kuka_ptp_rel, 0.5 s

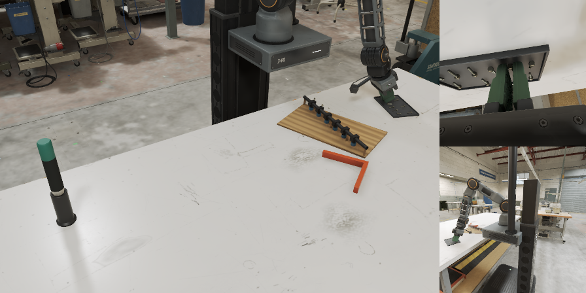R joints -22 51 112 -84 -21 38, 458 231 22, 16 44 -88, -94 33 0, 6. Torso joints 525. Base. Camera 1317 -970 732, -71 41 -57, 50 86 -1

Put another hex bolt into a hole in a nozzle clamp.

PTP_REL {A1 -0.12, A2 -3.56, A3 1.64, A4 -4.95, A5 0.17, A6 5.41}
GRIP(0.0)
